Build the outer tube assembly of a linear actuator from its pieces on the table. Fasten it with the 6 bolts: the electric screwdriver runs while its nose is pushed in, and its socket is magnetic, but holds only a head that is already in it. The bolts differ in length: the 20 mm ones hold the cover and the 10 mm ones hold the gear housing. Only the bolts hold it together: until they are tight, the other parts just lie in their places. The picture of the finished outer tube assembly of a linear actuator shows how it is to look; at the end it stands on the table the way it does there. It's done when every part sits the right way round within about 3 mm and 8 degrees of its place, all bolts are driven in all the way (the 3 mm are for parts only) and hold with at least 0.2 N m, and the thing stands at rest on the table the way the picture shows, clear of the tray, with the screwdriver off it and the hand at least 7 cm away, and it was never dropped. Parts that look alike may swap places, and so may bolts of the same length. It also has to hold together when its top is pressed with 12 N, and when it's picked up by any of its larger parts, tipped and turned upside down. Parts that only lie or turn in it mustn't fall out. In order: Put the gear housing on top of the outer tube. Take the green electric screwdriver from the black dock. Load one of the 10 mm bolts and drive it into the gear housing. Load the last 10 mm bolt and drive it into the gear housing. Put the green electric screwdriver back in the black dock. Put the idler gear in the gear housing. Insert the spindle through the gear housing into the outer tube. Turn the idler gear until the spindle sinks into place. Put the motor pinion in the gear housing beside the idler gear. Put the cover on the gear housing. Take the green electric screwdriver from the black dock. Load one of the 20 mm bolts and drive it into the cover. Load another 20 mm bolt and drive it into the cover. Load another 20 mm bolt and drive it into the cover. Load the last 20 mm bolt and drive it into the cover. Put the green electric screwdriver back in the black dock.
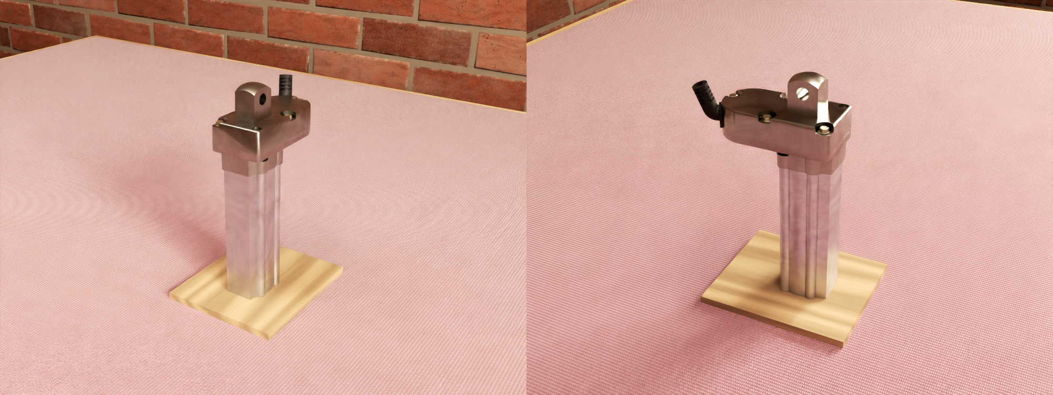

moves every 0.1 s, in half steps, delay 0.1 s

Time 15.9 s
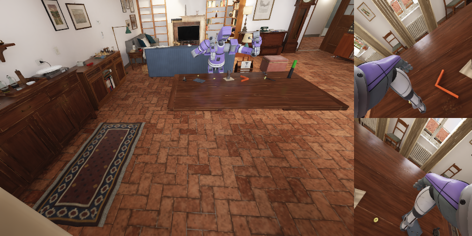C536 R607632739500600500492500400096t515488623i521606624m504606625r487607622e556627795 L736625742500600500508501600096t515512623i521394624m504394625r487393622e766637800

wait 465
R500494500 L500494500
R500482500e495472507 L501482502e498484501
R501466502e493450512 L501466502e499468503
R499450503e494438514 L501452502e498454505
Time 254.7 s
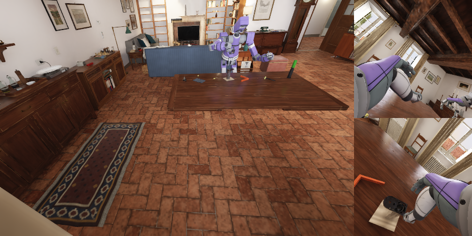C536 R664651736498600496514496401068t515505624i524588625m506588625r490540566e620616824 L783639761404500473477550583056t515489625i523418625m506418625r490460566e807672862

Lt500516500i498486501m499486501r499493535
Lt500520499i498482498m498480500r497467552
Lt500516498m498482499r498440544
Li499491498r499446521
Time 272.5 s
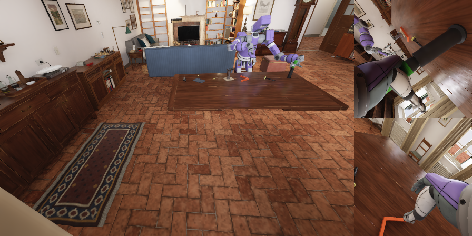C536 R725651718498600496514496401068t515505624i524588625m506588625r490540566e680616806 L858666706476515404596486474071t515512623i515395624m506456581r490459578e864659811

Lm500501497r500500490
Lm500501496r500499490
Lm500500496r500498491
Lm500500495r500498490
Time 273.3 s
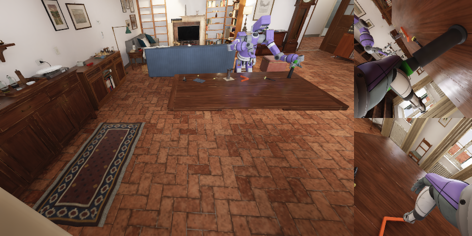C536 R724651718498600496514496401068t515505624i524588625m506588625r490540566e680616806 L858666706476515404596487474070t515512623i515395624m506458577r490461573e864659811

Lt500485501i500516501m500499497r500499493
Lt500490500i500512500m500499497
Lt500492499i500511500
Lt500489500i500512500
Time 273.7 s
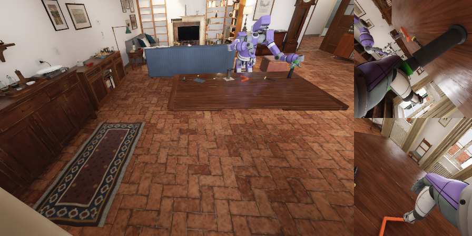C536 R725651718498600496514496401068t515505624i524588625m506588625r490540566e680616806 L858666706476515404596487474044t515495625i515414625m506457577r490461574e864659811

Lt500489500i500512500
Lt500489500i500512500
Lt500491500i500512500
Lt500491500i500506500
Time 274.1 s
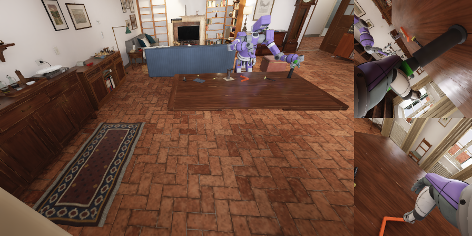C536 R725651718498600496514496401068t515505624i524588625m506588625r490540566e680616806 L858666706476515404596487474024t515482625i515429626m506457577r490461574e864659811

Lt500490500i500505500
Lt500498499i500505499
Lt501490497i502514496m500500496
Lt502481494i503521493
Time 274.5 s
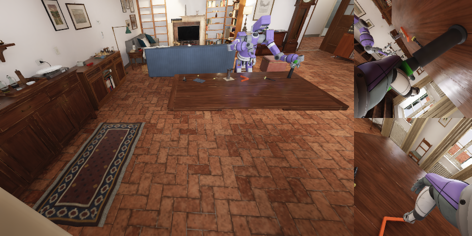C536 R725651718498600496514496401068t515505624i524588625m506588625r490540566e680616806 L858666706476515404596487474012t515474624i516437625m506457577r490461574e864659811

Lt502482495i503519493
Lt502483494i503517493
Lt501485494i503515493
hold
Lt502483494i503515493
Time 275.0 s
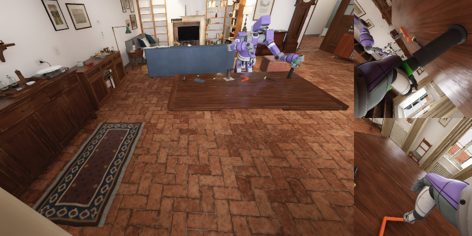C536 R724651718498600496514496401068t515505624i524588625m506588625r490540566e680616806 L858666706476515404596487474000t516462621i518452621m506458577r490461573e864659811

Lt502482493i503516492
Li503517492
Lt503481493i504519491
Lt503481492
Lt503480492i504520490
Lt503478491i504521489m500500496
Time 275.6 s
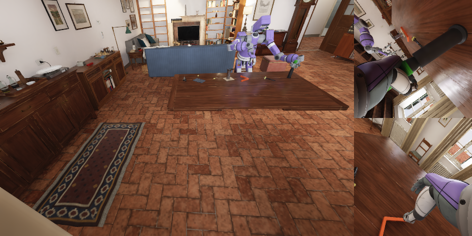C536 R724651718498600496514496401068t515505624i524588625m506588625r490540566e680616806 L858666706476515404596487474000t515462622i517453623m506458577r490461573e864659811

hold
Li504522488
Lt503477490r500498493
Li504523488m500500495
L504496498t504477490
L504482498
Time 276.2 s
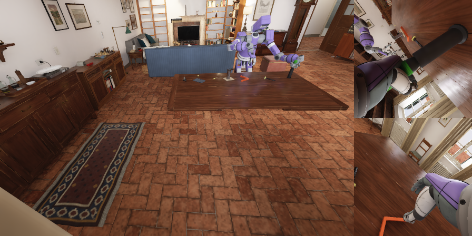C536 R724651718498600496514496401068t515505624i524588625m506588625r490540566e680616806 L858666706477515404596487475000t514461622i518453624m506459576r490462573e864659811

L504460498i505524486
L503434501
L501416502t505476490i505524487
L501404502
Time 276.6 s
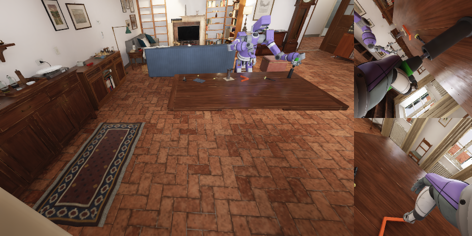C536 R725651718498600496514496401068t515505624i524588625m506588625r490540566e680616806 L858656706477514404596487475000t514462623i518454624m506459576r490462573e865658811

L498400501
L498400501
L500404500
L501406502
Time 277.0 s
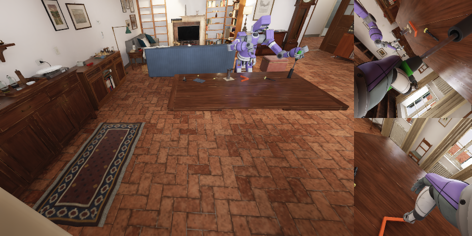C536 R725651718498600496514496401068t515505624i524588625m506588625r490540566e680616806 L858635706477514404596486475000t514462623i517453624m506459576r490462573e869652808

L501418502
L501434502
L502456499
L500478500
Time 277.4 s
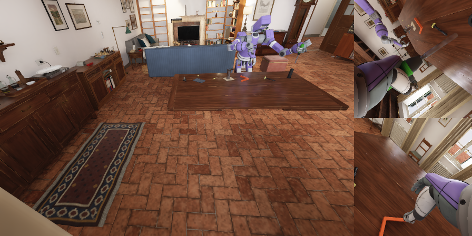C536 R725651718498600496514496401068t515505624i524588625m506588625r490540566e680616806 L858619706477514404596486475000t514462623i517453624m506459576r490461573e871644803

L500492500
Lt506475489
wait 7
Li505524486
hold
hold
Li505524487
hold
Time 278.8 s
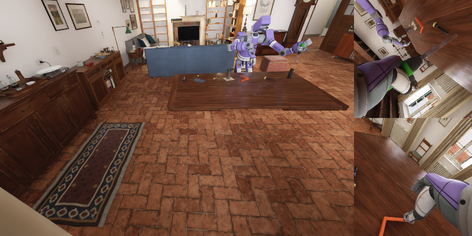C536 R725651718498600496514496401068t515505624i524588625m506588625r490540566e680616806 L858618706476514404596487475000t515462623i518454624m506459576r490461573e871643802

hold
Lt506476490
Li505525486
hold
hold
hold
hold
hold
hold
hold
hold
hold
hold
hold
hold
hold
hold
hold
hold
hold
hold
hold
hold
hold
hold
hold
hold
hold
Lt506476490
hold
hold
hold
hold
hold
hold
hold
hold
hold
hold
hold
hold
hold
hold
hold
Lt507476490
hold
hold
hold
hold
hold
hold
hold
hold
hold
hold
hold
hold
hold
Lt506475490
hold
Lt506476490
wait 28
Li505524486
hold
hold
Lt506475489
Lt506474489
hold
hold
hold
hold
hold
hold
hold
hold
hold
Rt500499500i499502500m500497500
Rt500494501i497508501m499480493
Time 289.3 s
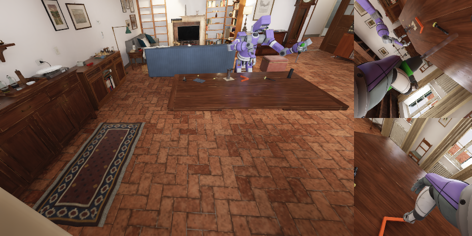C536 R725651718498600496514496401068t515505624i524588625m506588625r490540566e680616806 L858618706476514404596487475000t516463624i518454624m506459576r490461573e871643802

Rt500488500i494513500m499463476
Rt500485499i493513499m500462459
Rt500488498i494509497m501476459
Rm501491474
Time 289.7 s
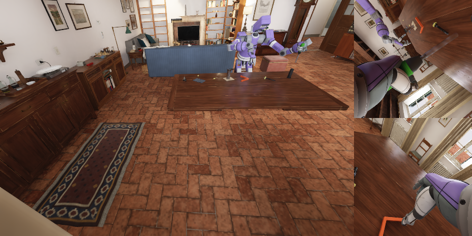C536 R725651718498600496514496401067t515494624i518601625m505552601r490540566e680616806 L858618706476514404596487475000t516463624i518454624m506459576r490461573e871643802

Ri499502499
Rm500500496
hold
hold
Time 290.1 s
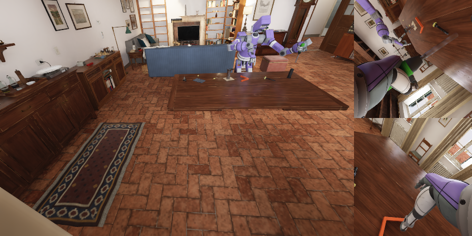C536 R725651718498600496514496401072t515487623i515605623m506544574r490540566e680616806 L858618706476514404596487475000t516463624i518454624m506459576r490461573e871643802

hold
Lt505475489
hold
hold
Lt506475489
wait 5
R503502501499500498500
R510504502501500493500
R521510501502500486500
R533516504503498479500
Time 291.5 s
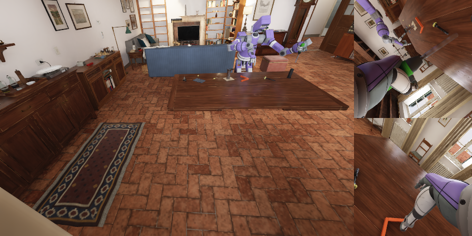C536 R726651718502600496514496401072t515487623i515605623m506544574r490540566e680617806 L858618706476514404596487475000t515463623i518454624m506459576r490461573e871643802

R545520505503498470500e501514502
R556518506504500462500
R563518507506502454500e502522504
R571514508508504445500
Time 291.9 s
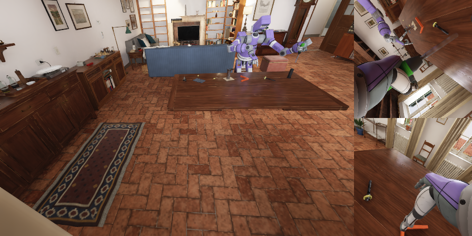C536 R738655719525597499513496401072t515487623i515605624m506544574r490540566e681620806 L858618706476514404596487475000t515463623i518454624m506459576r490461573e871643802

R573506508507506438500e504530507
R576496505509510433500e504530507
R574484501510514426500e505532506
R569474495513518422500e508536507
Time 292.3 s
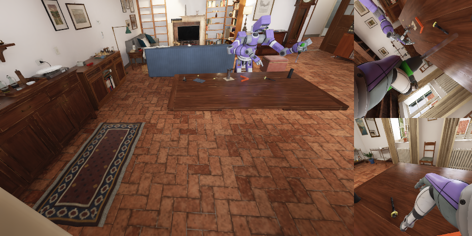C536 R755655721566575503506499400072t515487623i515605624m506544574r490540566e682626807 L858618706476514404596487475000t515463623i518454624m506459576r490461573e871643802

R556458488512520420500e510532506
R544452481513524418500e512532505
R531446472514528415500e514530502
R514442466515532417500
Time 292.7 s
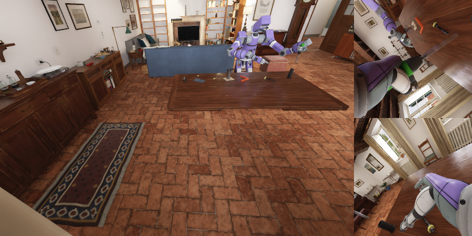C536 R768643717596526495492509401072t515487623i515605624m506544574r490540566e684633808 L858618706476514404596487475000t515463623i518454624m506459576r490461573e871643802

R503444461515536417500
R488448457516538419500e521520494
R473458455517542418500
R456474457522546418500
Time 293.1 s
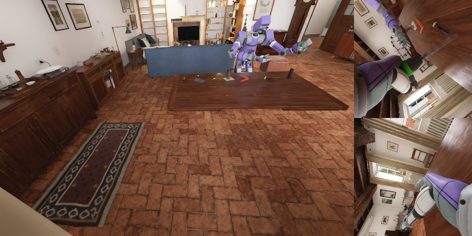C536 R768631709593475473480527406072t515487623i515605624m506544574r490540566e688638808 L858618706476514404596487475000t515463623i518454624m506459576r490461573e871643802

R446492462527546415500e527516491
R434510466534548407500e529514490
R431530478541546397500e526512489
R436544492549540387500e521510492
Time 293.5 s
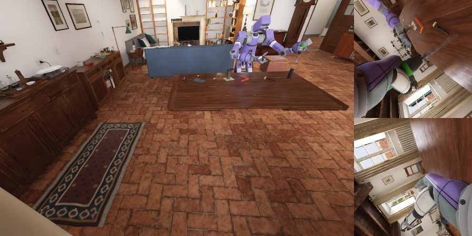C536 R754627699549438438478560423072t515487623i515605624m506544574r490540566e694641806 L858618706477514404596487475000t515463623i518454624m506459576r490461573e871643802

R453548505550530384500e513506496
R479540517547520383500e507500496
R502532526546514381500e501498497
R518522531544510385500e496496500
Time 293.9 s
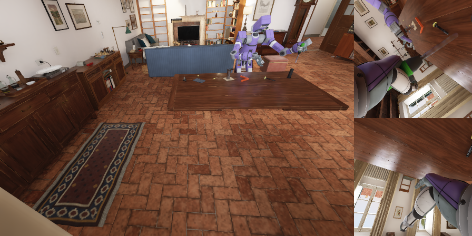C536 R741639699476461411536581454072t515487623i515605624m506544574r490540566e696643805 L858618706476514404596487475000t515463623i518454624m506459576r490461573e871643802

R526514539544510387500e492494502
R524504539543512394500e489492501
R514502538545514402500
R494504534550520411500e484490503
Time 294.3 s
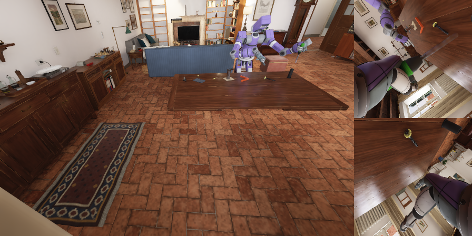C536 R745643706459512410582548469072t515487623i515605624m506544574r490540566e695642805 L858618706476514404596487475000t515463623i518454624m506459576r490461573e871643802

R464510527553530422500
R427516518561540430500
R395528514565546437500
R382530514561544448500
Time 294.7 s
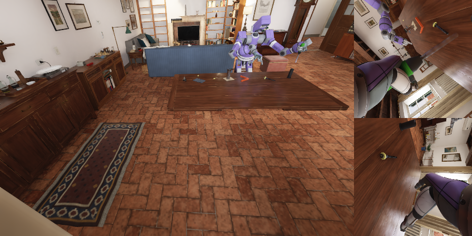C536 R736649714468574441590505457072t515487623i515605624m506544574r490540566e692640806 L858618706476514404596487475000t515463623i518454624m506459576r490461573e871643802

R393528517553538458500 Lt507475490
R407522524545534464500
R418520527540530464500
R431514527535524467500
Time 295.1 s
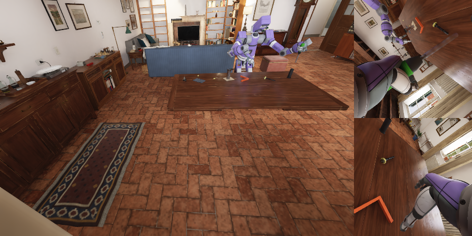C536 R714656719484597481575500434072t515487623i515605624m506544574r490540566e687636808 L858618706476514404596487475000t516463624i518454624m506459576r490461573e871643802

R446508527530518470500
R457504526525516474500
R465502524520514477500e497498504
R472500520517510480500
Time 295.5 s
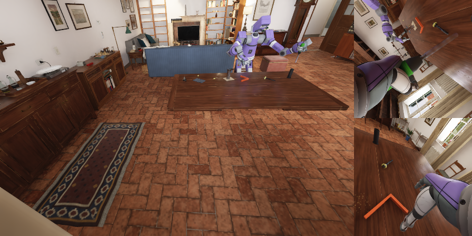C536 R704657726504600503566500425072t515487623i515605624m506544574r490540566e684634809 L858618706476514404596487475000t516463624i518455624m506459576r490461573e871643802

R480500514513508485500
R487500511509504491500 Lt506475489
R492500506504502496500
R496500502501502497500 Lt506474489
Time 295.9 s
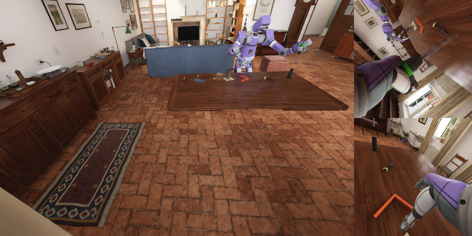C536 R701657729514598511562499422072t515487623i515605624m506544574r490540566e684634809 L858618706476514404596487475000t516463624i518455624m506459576r490461573e871643803

hold
R500500500500500500500
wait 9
Rt501507502i500493502
Rt501513502i500486502
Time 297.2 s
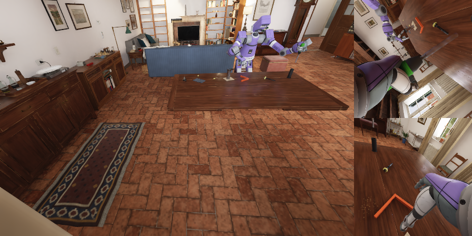C536 R700657729515598511562499421072t515487623i515605624m506544574r490540566e684634810 L858618706476514404596487475000t516463624i518454624m506459576r490461573e871643803

R501498502t501515500i500483496
R501498502500498500500t500512497i500487493
Rt499509492i500490486
Rt500511485i501489486
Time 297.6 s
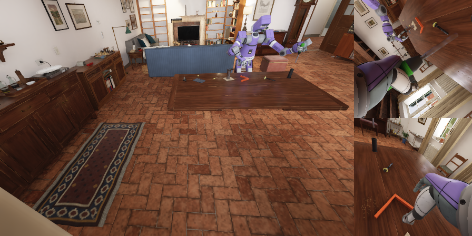C536 R701657729515598511562499422047t516503624i515586621m506544574r490540566e684634810 L858618706476514404596487475000t516463624i518454624m506459576r490461573e871643803

Rt500510485i501489490
Rt501511490i501490496
Rt501512495i501490499
Rt501510499i501489500 Lt505475489
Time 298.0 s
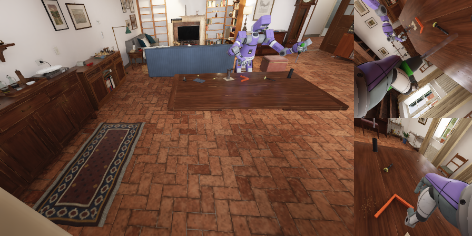C536 R701657729515598511562499422027t516516608i516573608m506544574r490540566e684634809 L858618706476514404596487475000t516463624i518454624m506459576r490461573e871643803

Rt501510499i500495500
Rt501506500i501495500
Rt501505500
Rt500499500 B500499500
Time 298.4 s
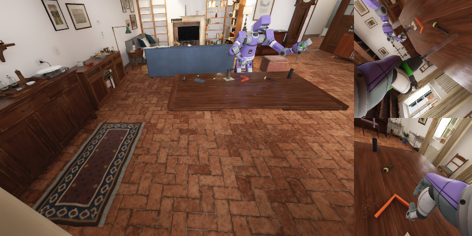C536 R701657729515598511562499422010t517529606i518565608m506544574r490540566e684634809 L858618706476514404596487475000t515463623i518454624m506459576r490461573e871643803

Rt500503497i501491496m500500498r500501498 B500497500
Rt501511494i503485492m500500497r500500497 B501494500
Rt502516493i503484491m500500497r500500497 B501492500
Rt500498503i498507504m500500502r500500502 B501489500
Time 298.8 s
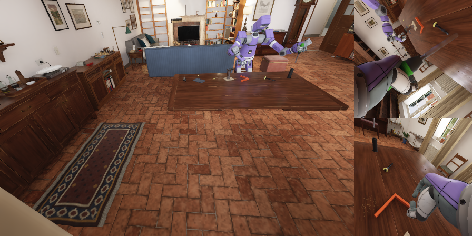C536 R700657729515598511562499422001t518533604i520555604m506544572r490541564e682634809 L857618706476514404596487475000t515463623i518454624m506459576r490461573e870643803

Rt499494504i497511506r500500503 B501487500
R498500501 B502484500
B502482500
B503480500
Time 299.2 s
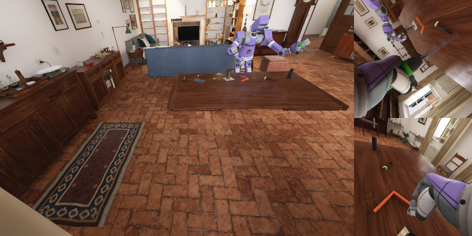C536 R694657729515598511562499422004t518533606i518560608m506544574r490540566e677634809 L852618706476514404596487475000t515463623i518454624m506459576r490461573e865643802

B503478500
B503476500
B503475500
Lt506475490 B503472500
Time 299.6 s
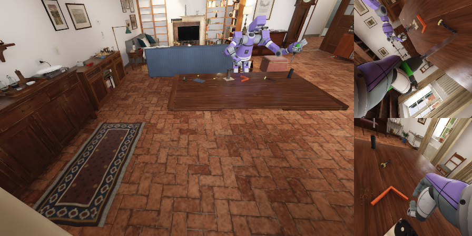C536 R686657729515598511562499422005t517532606i518561608m506544574r490540566e667634809 L844618705476514404596487475000t515463623i518454624m506459576r490461573e855643802

B503470500
B503469500
L500498500502500499500t506475489 B504466500
L500498500 B504465500
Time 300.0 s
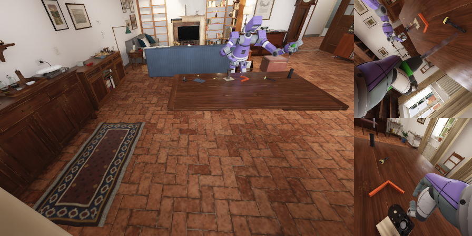C536 R672657728515598511562499422005t517532606i518561608m506544574r490540566e655634809 L830618705476514404596487475000t515463624i518455624m506459576r490461573e843643802

B504464500
B504463500
B504462500
B505461500
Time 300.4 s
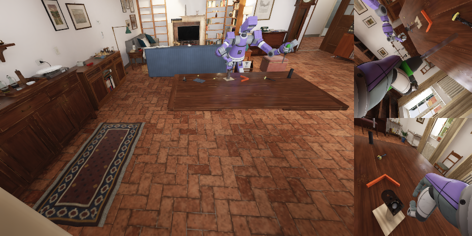C536 R658657728515598511562499422005t517532606i518561608m506544574r490540566e639634808 L816618705476514404596487475000t516463623i518454624m506459576r490461573e827642801

B505460500
B505460500
B504460500
B504460500
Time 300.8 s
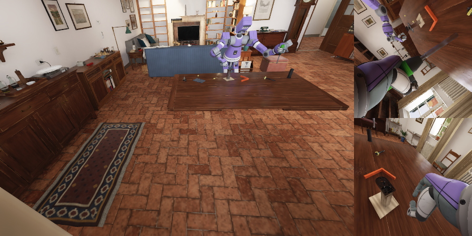C536 R639657727515598511562499422005t517532606i518561608m506544574r490540566e622634808 L797618704476514404596486475000t516463623i518454624m506459576r490461573e810642800

B505460500
B505459500
B505458500
B504459500
